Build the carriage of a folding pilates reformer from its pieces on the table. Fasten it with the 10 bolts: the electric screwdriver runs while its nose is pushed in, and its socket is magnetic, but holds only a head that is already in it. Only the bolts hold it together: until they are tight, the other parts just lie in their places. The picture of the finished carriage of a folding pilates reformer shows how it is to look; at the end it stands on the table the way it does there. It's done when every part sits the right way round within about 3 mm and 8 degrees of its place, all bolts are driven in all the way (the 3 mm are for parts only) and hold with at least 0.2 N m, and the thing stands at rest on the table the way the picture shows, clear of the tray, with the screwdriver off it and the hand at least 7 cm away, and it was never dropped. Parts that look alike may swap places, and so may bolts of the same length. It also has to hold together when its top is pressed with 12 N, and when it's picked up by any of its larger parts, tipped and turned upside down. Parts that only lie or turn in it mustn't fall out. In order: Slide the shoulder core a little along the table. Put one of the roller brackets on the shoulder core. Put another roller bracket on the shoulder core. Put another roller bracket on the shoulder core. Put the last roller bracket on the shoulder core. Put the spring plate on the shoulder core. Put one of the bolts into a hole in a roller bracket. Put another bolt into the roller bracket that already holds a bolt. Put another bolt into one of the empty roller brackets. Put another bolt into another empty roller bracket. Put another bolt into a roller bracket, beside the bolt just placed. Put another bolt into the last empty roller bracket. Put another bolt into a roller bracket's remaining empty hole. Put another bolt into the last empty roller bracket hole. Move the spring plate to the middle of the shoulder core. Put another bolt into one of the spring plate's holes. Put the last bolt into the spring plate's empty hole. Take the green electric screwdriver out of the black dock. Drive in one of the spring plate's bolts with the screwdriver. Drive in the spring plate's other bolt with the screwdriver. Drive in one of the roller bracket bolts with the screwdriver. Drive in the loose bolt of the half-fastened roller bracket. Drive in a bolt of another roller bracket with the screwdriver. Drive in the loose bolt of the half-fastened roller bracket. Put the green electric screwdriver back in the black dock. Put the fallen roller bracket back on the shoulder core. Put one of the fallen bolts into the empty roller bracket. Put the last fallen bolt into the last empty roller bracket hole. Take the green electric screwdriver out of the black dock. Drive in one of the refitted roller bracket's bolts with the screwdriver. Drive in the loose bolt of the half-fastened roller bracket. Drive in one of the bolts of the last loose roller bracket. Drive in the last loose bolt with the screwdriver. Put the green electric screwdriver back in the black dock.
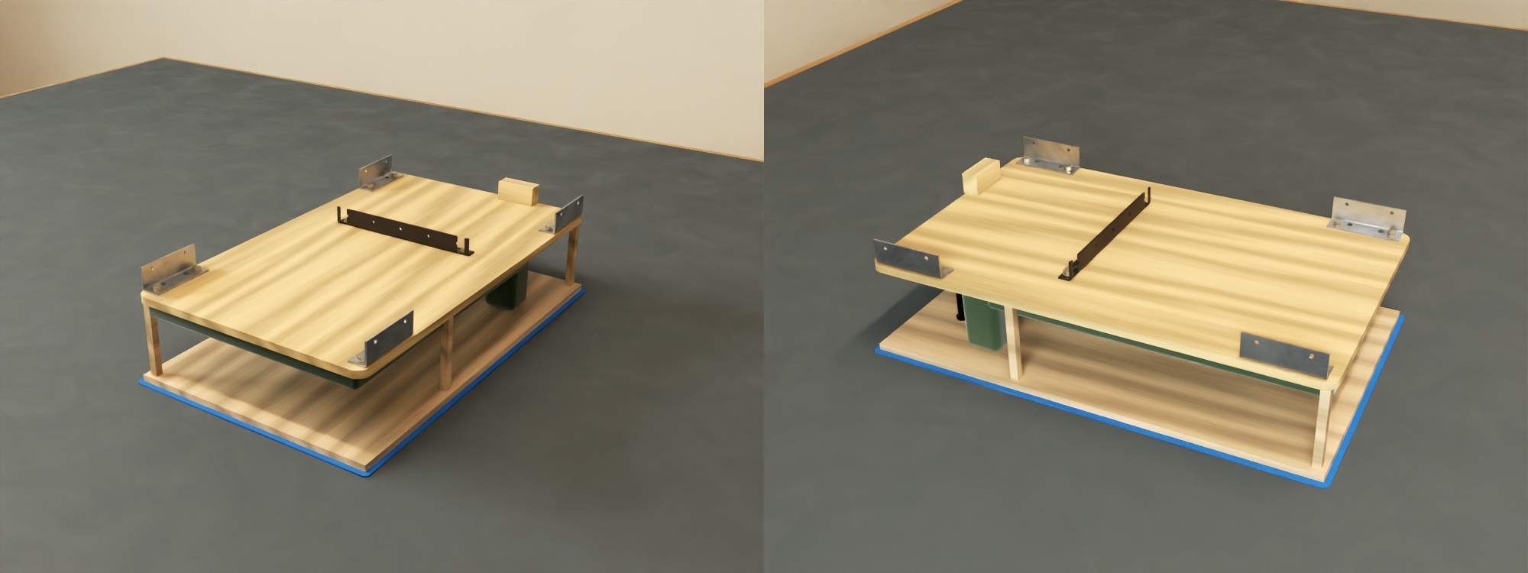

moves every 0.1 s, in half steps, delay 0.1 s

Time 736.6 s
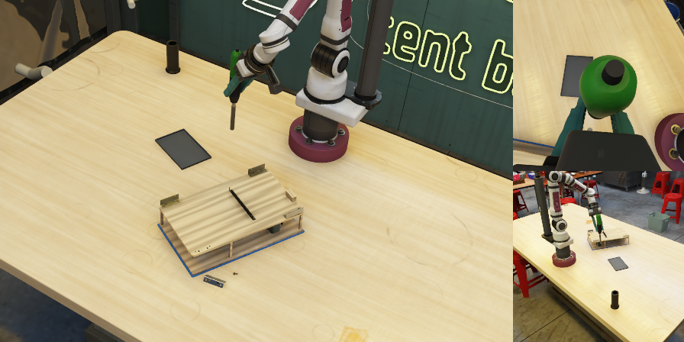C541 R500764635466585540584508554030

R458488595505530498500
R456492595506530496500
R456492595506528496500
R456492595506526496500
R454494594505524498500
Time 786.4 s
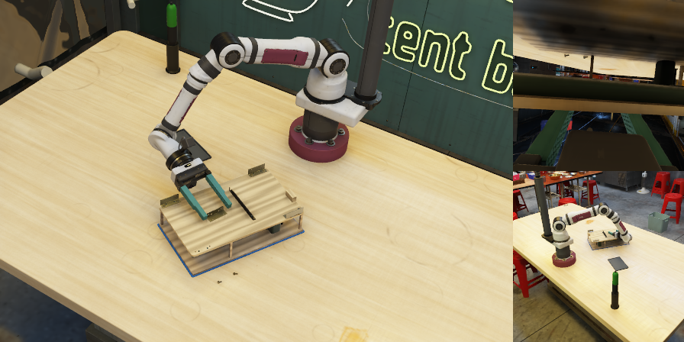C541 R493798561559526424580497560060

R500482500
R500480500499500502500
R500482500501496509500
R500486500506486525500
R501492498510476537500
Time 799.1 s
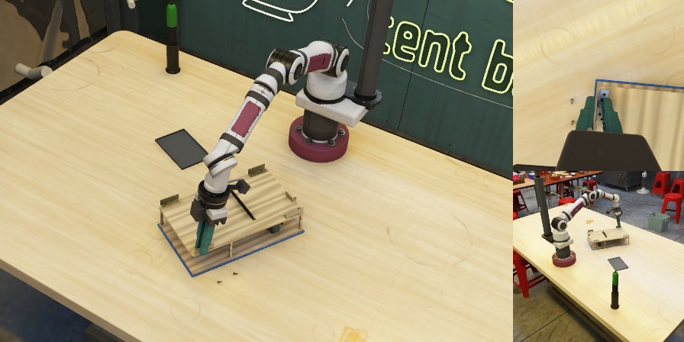C541 R485801532484598491451499587010

R500480500
R500484500
hold
hold
hold
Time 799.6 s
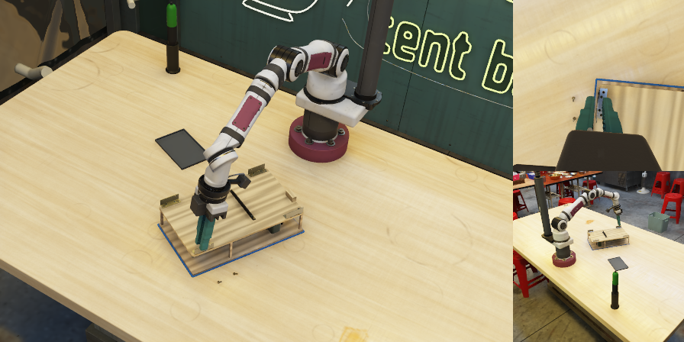C541 R485797532483598491451499587010

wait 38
R500498500
R500492500
R503486497500500500505
R522488486499496497500
R544496477500494494500
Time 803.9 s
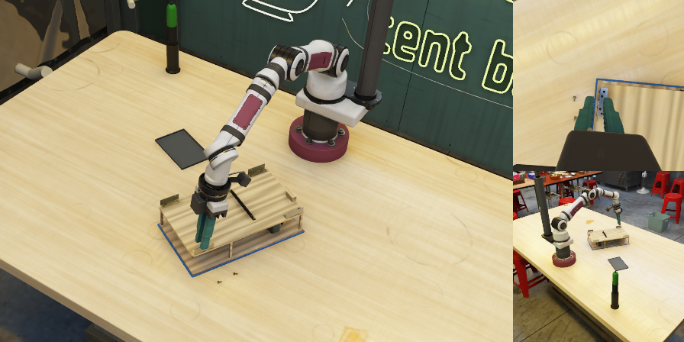C541 R485795532484598491451500587015

R564514482505502487497
R575536492509512482500
R571558497510526482500
R557572501514536486500
R533570508508534488500
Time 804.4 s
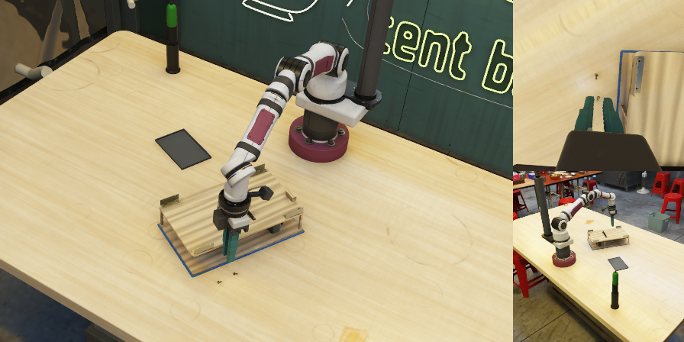C541 R502804528495600498461500592012

R512560513504524489500
R500544513501514492500
R498532506499506496500
R499522502
R500514500
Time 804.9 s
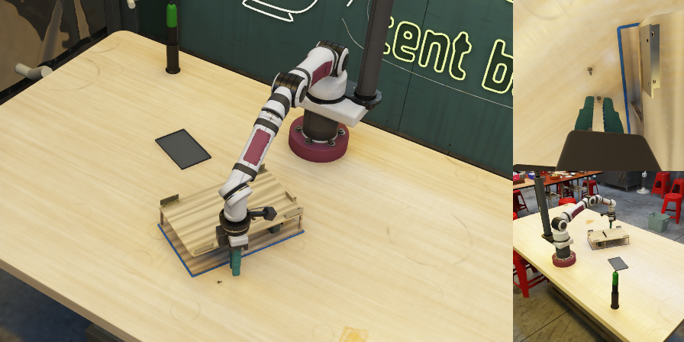C541 R505816530502600502476499597012

R500506500
hold
hold
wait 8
R500504500
R500506500499498497500
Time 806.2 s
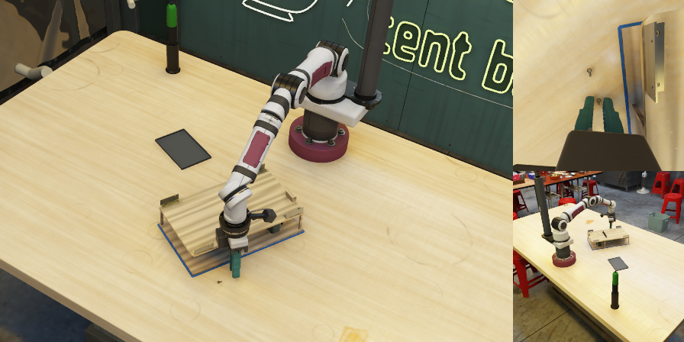C541 R505818531502600502476499597012

R500508500
R500506500
R500506500
hold
R500502500
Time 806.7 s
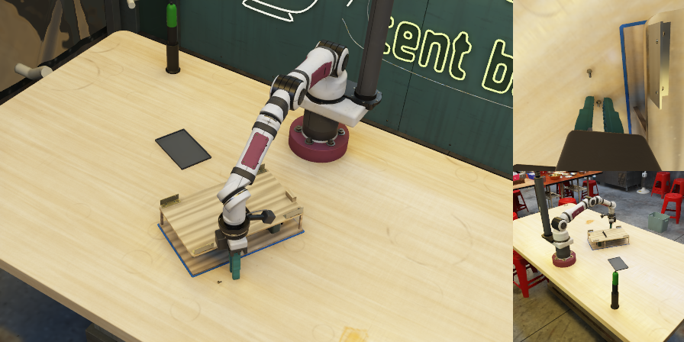C541 R505819531503600501475500597012

R500502500500500500488
hold
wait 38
R500500500
R500498500
R500496500
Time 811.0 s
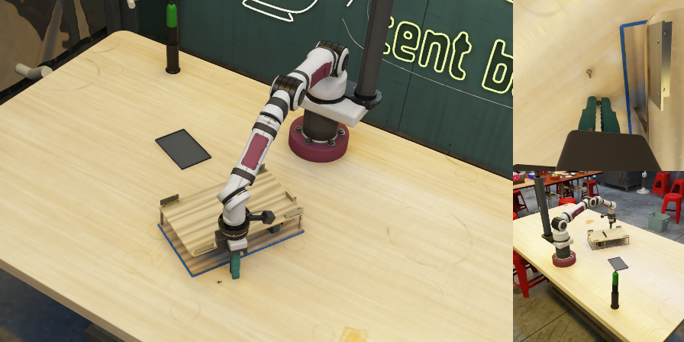C541 R505819531503600501475500597006

R500494500
R501490498
R503484499499498497500
R506468496497496497500
R513446494494492492500
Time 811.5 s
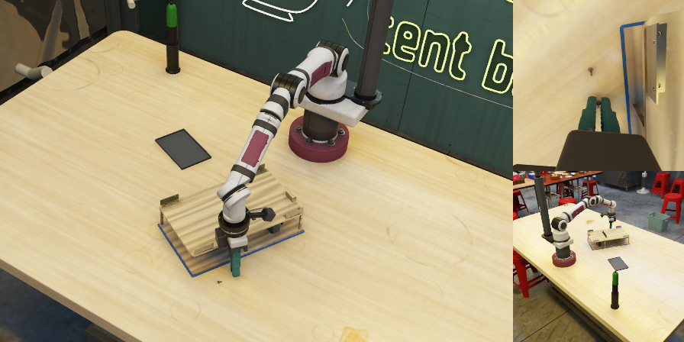C541 R505817530504600500474501597006

R516424497494488487500
R511410512493484483500
R501412532494482481500
R488424557497482480500
R475442576500482481500
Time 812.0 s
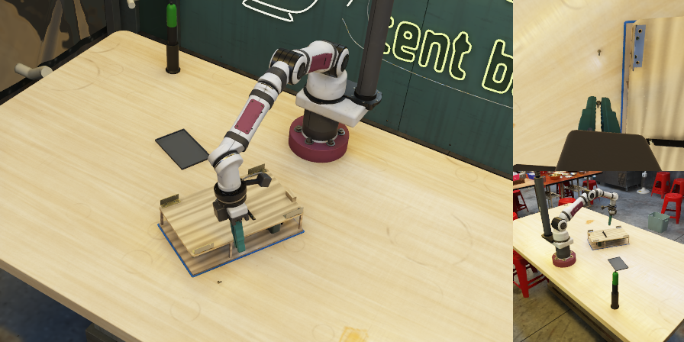C541 R506796534516599495463511592006

R467458588502480484500
R465472594502478488500
R464484596501474492500
R464494597501472496500
R464502597500470500500
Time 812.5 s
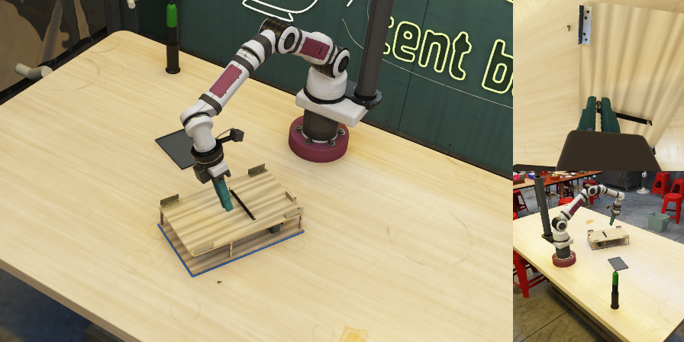C541 R497788557528596498447517583006

R465508598499468502500
R467512599499464504500
R467514599498462506500
R467518599498460506500
R467524601497460508500
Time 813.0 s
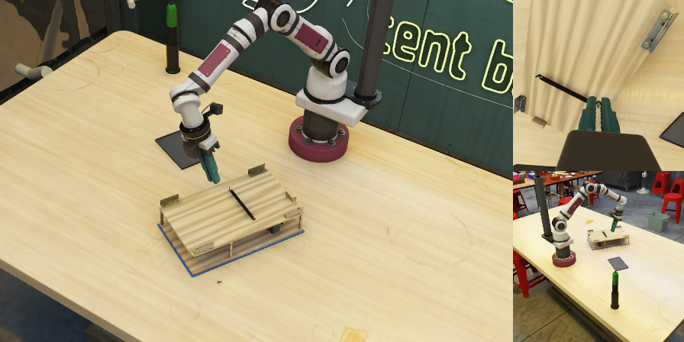C541 R489790579525597502427518566006

R465528598497458509500
R464530596496456511500
R463532593495454513500
R458534589495456515500
R455536586495460515500
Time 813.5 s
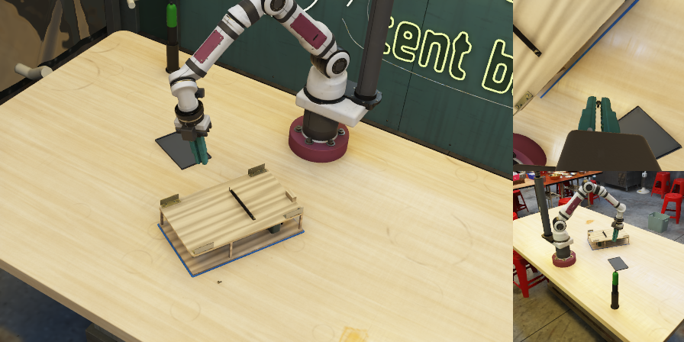C541 R479798606515599504405513529006

R455538586496464518500
R455540586496470518500
R459544587499480515500
R464546589500490511500
R473546584
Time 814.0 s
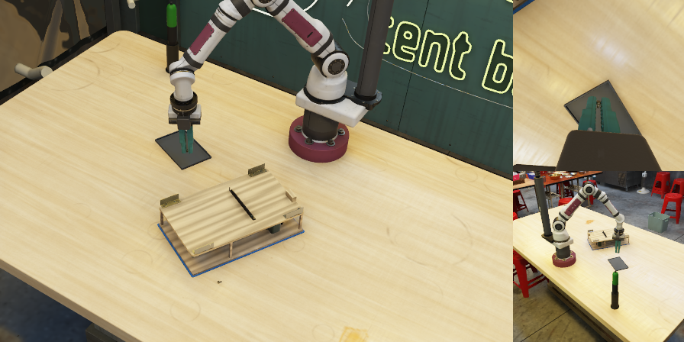C541 R467808628502600502400502504006

R482540570502502505500
R488532551503504503500
R494522534501504503500
R497516520
R499512510502502501500
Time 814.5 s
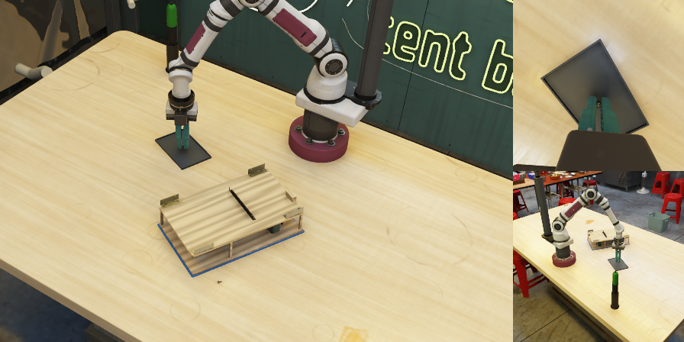C541 R464817642499600502400499506006

R499508504
R500506500
R500504500
R500504500
R500502500500500500514
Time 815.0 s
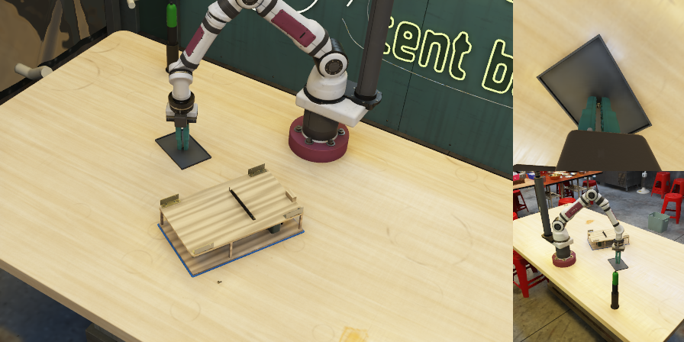C541 R464818642499600503400499506006

R500500500500500500505
hold
hold
hold
hold
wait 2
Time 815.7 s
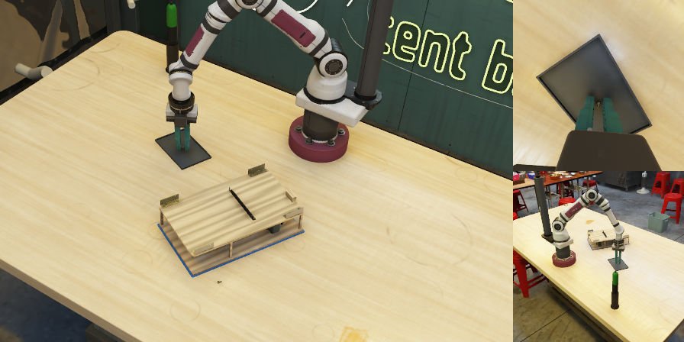C541 R464819642499600503400499506011

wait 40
R500496500
R500492500
R500490500
R500486500
R500482500
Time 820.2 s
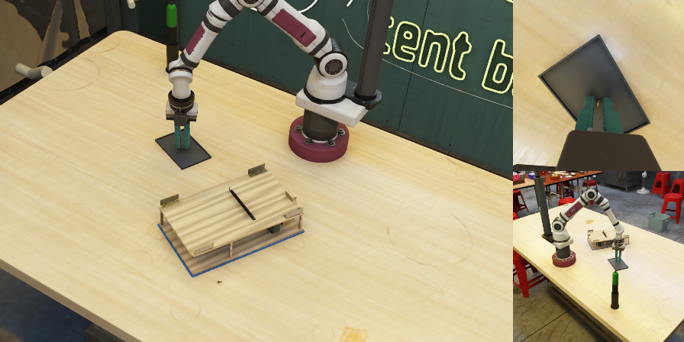C541 R464817642499600503400499506011

R502482501511500500500
R502486501526500499500
R502488501543500498500
R499488502556500497500
R499488504565500497500
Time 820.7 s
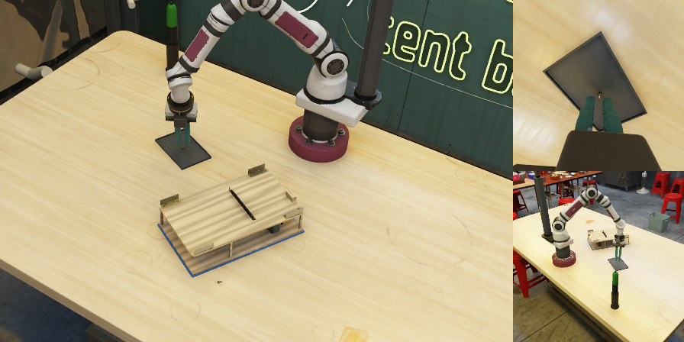C541 R464812642500597525400499506011

R498488506566500498500
R501494504566498500500
R501502503566498498500
R501506503565500497500
R500510500560500498500
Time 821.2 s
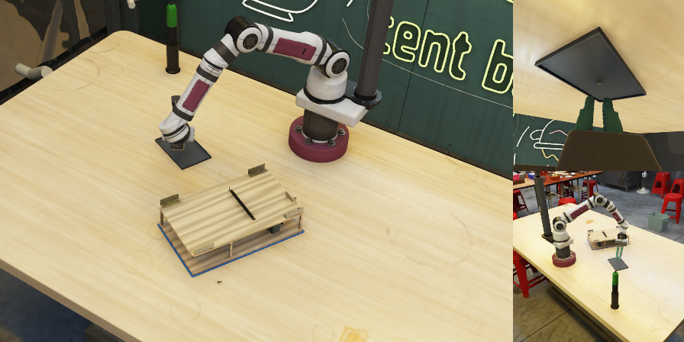C541 R464811642502567574400498504011

R501514498545500499500
R503518499526500499500
R502518501511500498500
R500516500504498499500
R500510500
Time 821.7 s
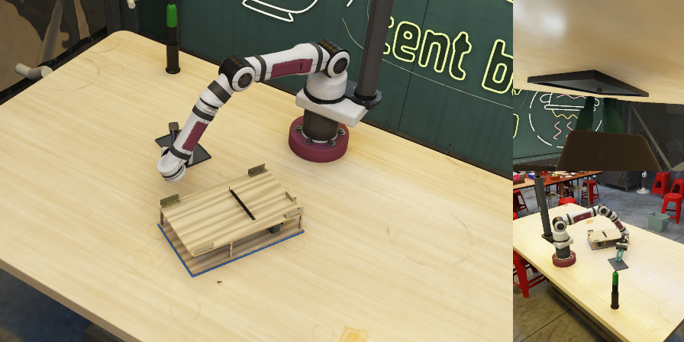C541 R464814641503543590400497504011

hold
hold
hold
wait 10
R500504500501496498500
R500506500501494498500
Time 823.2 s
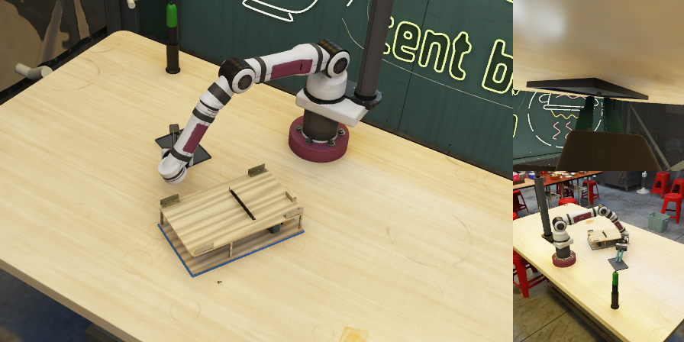C541 R464815641502543590400497503011

R500506500
R500506500
hold
R500504500
R498502499500500500489
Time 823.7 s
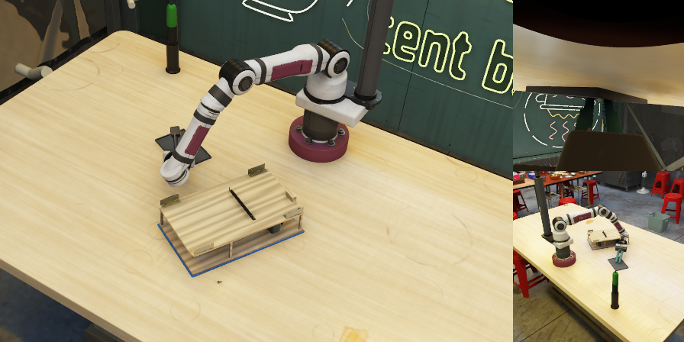C541 R464817641500543590400498501011

hold
hold
hold
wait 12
R502500501
R500498500
